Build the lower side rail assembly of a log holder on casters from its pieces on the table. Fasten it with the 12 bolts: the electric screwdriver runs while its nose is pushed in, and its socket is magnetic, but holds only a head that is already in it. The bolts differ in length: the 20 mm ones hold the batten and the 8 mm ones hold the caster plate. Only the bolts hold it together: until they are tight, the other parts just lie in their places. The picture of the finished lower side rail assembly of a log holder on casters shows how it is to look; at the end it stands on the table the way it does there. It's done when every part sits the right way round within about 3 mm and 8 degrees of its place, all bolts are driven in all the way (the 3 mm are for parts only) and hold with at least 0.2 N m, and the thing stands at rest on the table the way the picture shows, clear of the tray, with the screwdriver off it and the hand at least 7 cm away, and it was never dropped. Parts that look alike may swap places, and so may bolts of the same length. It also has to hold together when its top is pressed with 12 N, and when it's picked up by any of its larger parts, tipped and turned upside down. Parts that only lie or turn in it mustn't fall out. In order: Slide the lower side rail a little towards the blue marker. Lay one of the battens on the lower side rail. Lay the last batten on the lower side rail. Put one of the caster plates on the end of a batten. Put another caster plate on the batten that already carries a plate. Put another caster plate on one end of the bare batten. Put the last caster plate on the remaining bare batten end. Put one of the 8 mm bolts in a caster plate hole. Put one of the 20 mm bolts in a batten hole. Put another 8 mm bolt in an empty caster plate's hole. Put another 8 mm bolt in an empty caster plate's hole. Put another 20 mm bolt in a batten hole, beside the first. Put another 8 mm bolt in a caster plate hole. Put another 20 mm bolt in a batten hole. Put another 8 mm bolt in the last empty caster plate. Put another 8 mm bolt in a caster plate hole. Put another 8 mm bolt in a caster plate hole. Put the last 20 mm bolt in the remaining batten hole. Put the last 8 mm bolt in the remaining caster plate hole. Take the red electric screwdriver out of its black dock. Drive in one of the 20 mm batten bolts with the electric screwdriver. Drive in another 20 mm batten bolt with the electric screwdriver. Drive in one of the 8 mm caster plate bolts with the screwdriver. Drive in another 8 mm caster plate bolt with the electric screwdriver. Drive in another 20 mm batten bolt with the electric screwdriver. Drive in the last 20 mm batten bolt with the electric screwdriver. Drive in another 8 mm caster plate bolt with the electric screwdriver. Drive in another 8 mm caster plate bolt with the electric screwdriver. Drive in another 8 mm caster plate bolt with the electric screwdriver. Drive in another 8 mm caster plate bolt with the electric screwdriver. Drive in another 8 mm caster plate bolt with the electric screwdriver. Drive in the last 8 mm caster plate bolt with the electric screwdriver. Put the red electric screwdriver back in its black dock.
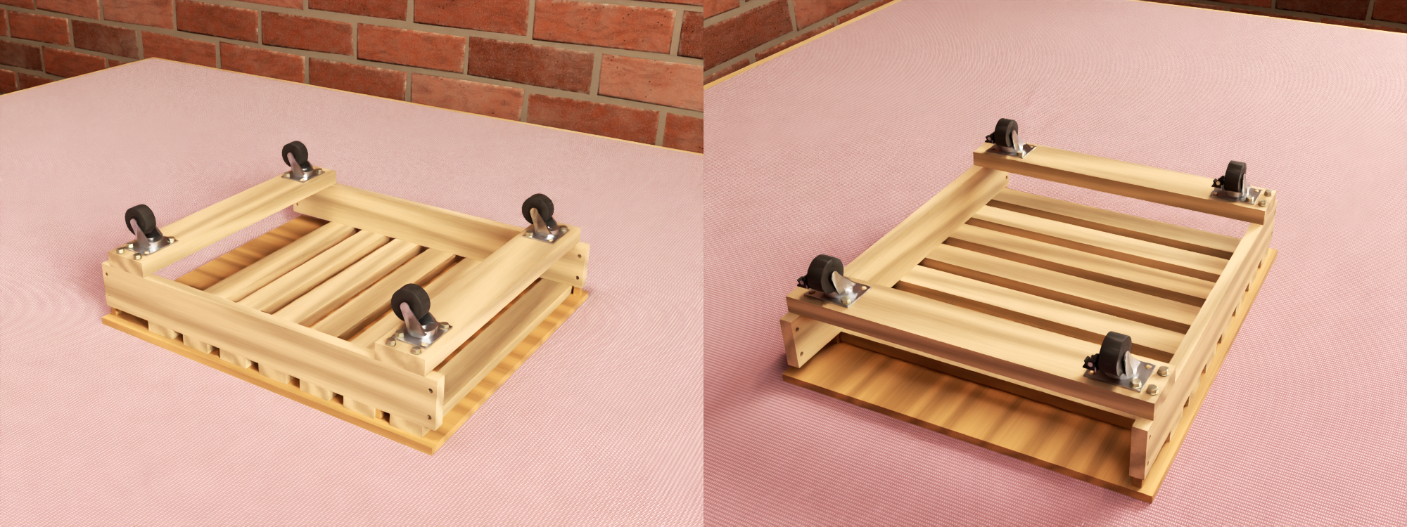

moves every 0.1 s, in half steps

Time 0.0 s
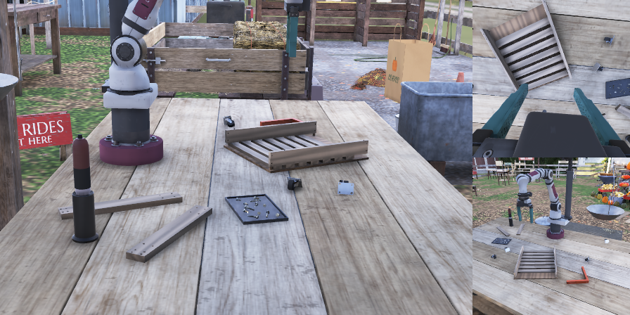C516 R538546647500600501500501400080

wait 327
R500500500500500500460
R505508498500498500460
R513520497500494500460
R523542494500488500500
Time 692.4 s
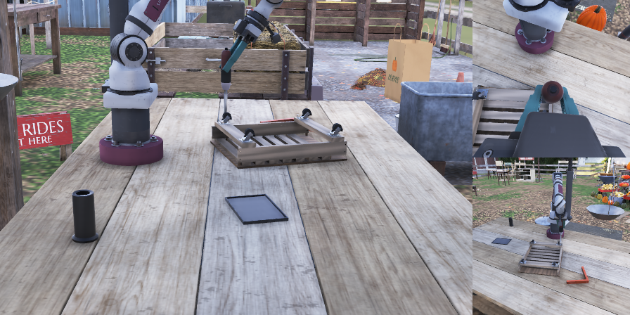C516 R494563692445582485472499596029

R501500498
R502506496
R502512496
R502514496
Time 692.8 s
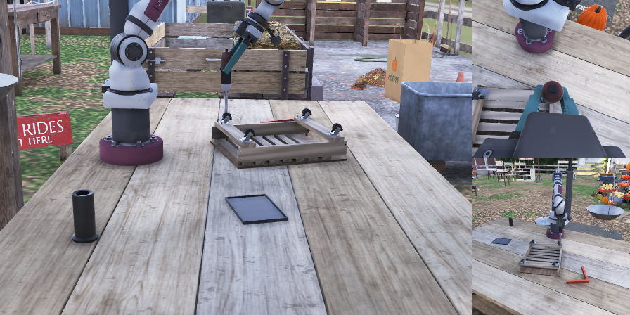C516 R494564692445582485472499596029

R501512498
R500510500
R500506500
R500502500
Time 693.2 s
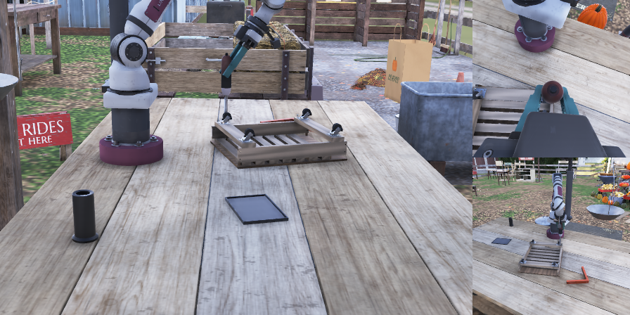C516 R494567692445582485472499596029

hold
R498502499
hold
R497500501
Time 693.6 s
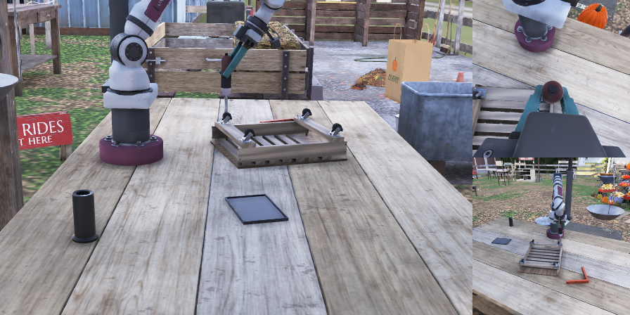C516 R494567692445582485472499596029

R496500503
hold
R497500501
hold
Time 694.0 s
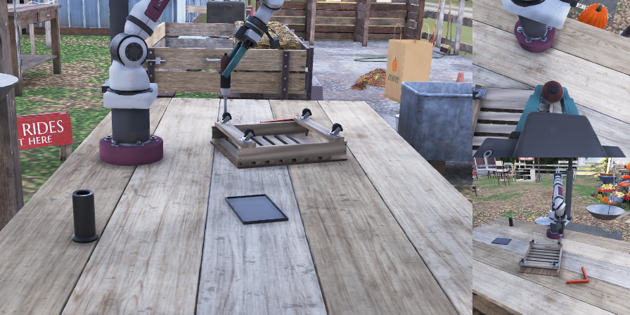C516 R493567692445582484472500596029

hold
R499500502
hold
R500500500
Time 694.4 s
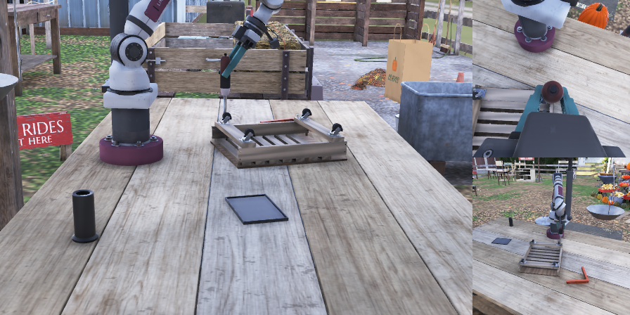C516 R493568692445582484472500596029

hold
R502500501
R504500502
R504498502499500502500
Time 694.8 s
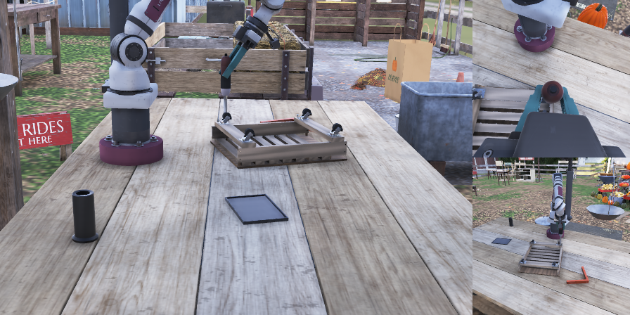C516 R494568692445582484472500596029

R504498500
hold
R503496499
hold
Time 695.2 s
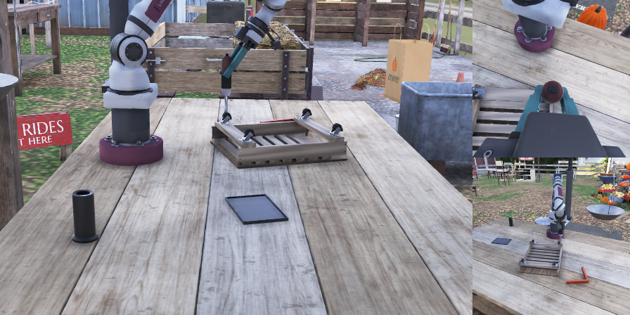C516 R494568692444582484472500596029

R500496500
R498498499
R497500501
hold
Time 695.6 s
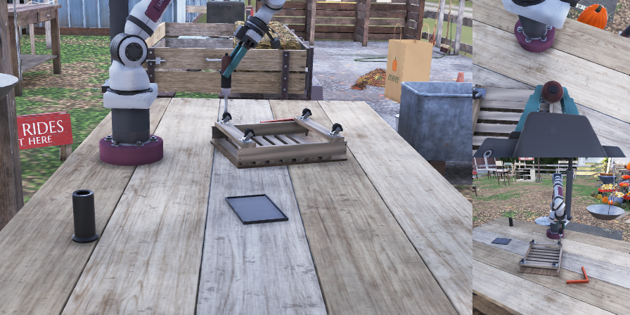C516 R494567692445582484472500596029

R500498500
hold
hold
R500504500
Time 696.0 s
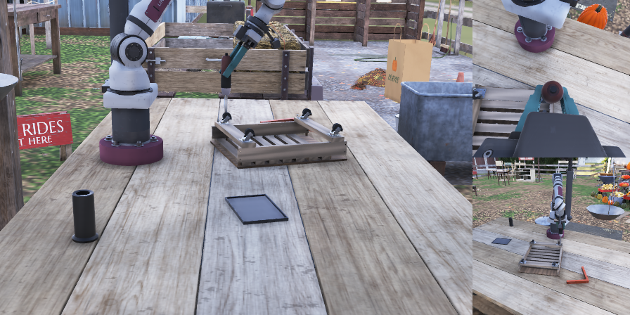C516 R494567692445582484472500596029

R500508500
R500508500
R501510498
hold
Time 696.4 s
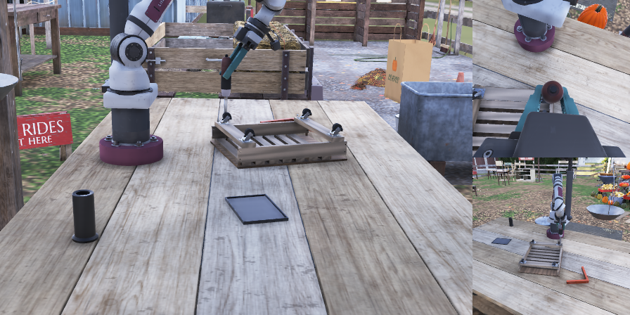C516 R494568692444582484472499596029

hold
hold
hold
hold
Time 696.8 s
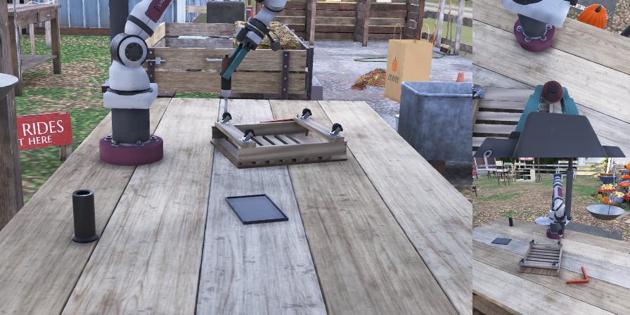C516 R494569692444582485472499596029

hold
R498508499
hold
R501506498
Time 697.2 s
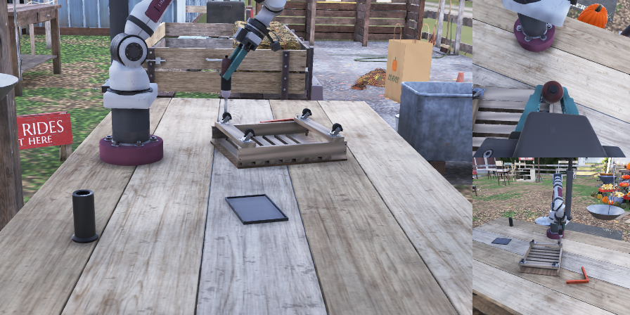C516 R494569692445582485472499596029

R501506498
R501508498
hold
R498508499
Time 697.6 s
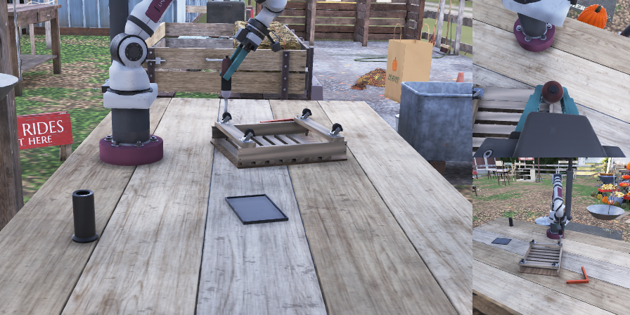C516 R494569692444582485472499596029

hold
hold
R500510500
hold
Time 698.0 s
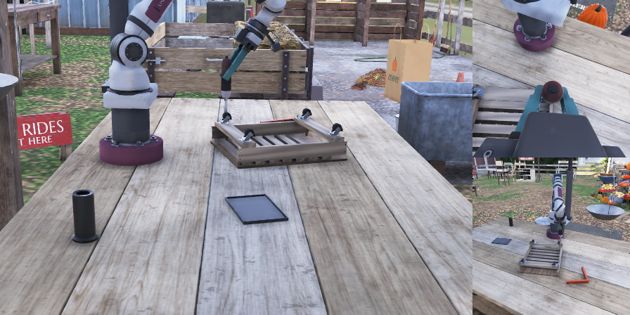C516 R494569692444582484472499596029

hold
hold
hold
R499508497
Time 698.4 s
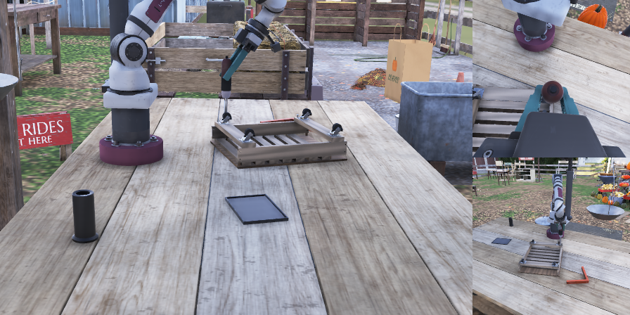C516 R494569692444581484472500596029

hold
hold
hold
hold
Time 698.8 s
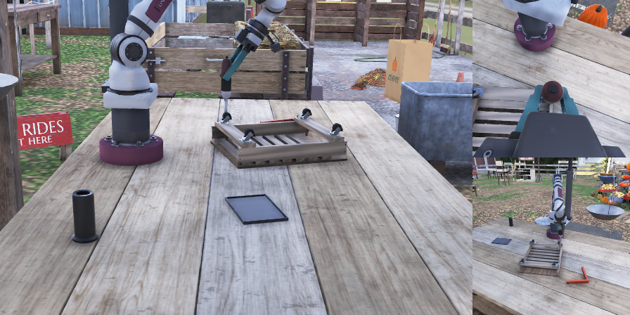C516 R494570692444582484472499596029

hold
hold
hold
hold
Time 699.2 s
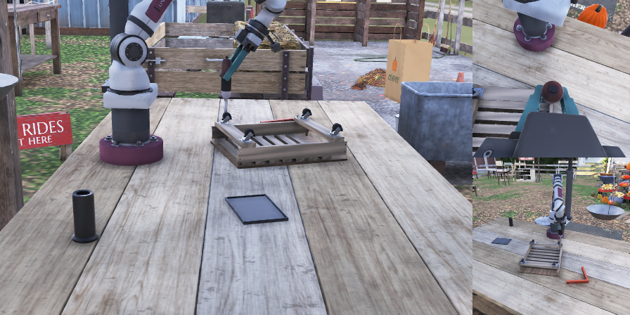C516 R494570692444582485472499596029

hold
hold
hold
hold
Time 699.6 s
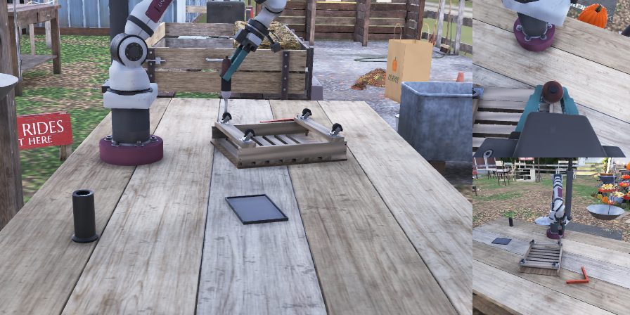C516 R494570692444582485472499596029

hold
hold
hold
hold
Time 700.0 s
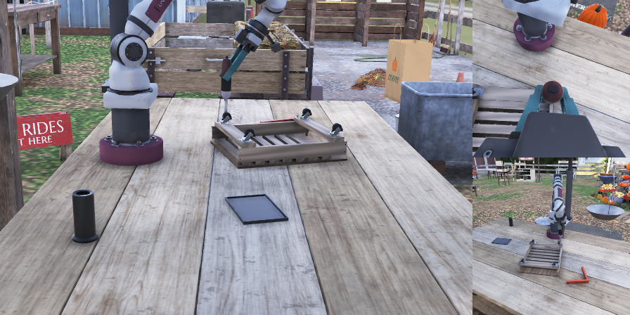C516 R494570692444582485472499596029

hold
hold
hold
hold
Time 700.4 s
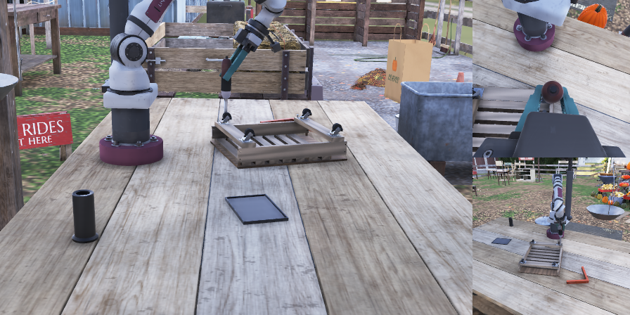C516 R494570692444582485472499596029

R491480496503500490500
R479436488508500479500
R479430483509494482500
R492458480502484496500
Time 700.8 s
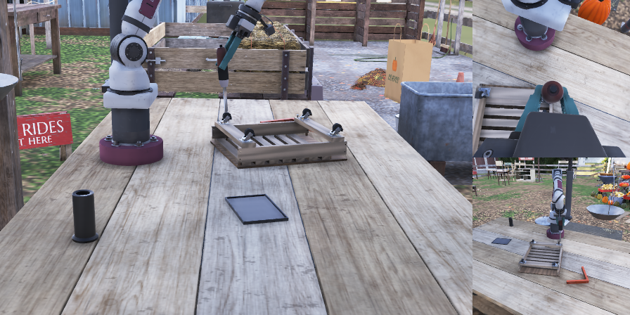C516 R491560690454588488471498596029

R503490477493470510500
R506506470488460516500
R504514473491466513500
R503522486496482507500
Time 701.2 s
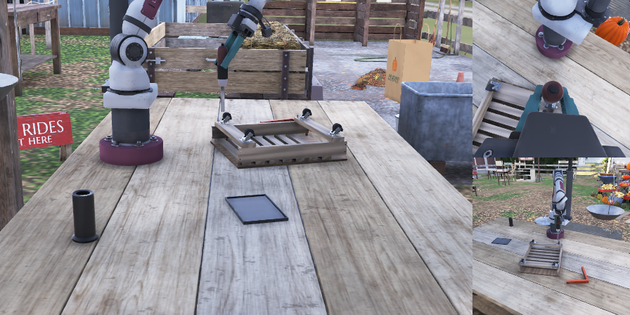C516 R492560684451583472449499586029

R503518495
R501508498500498500500
hold
hold
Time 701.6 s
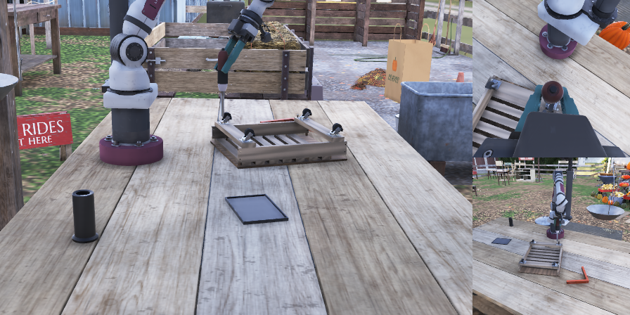C516 R492563684451582470447499585029

hold
hold
hold
hold
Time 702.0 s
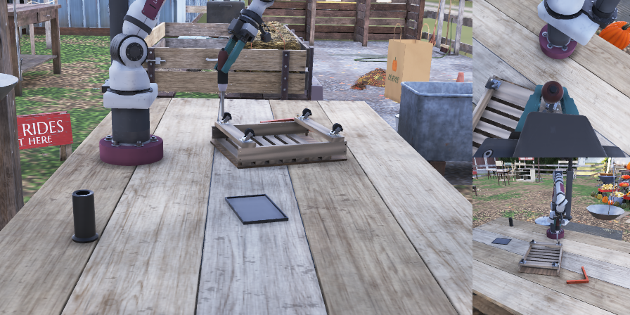C516 R492563684451582470447499585029

hold
hold
hold
hold
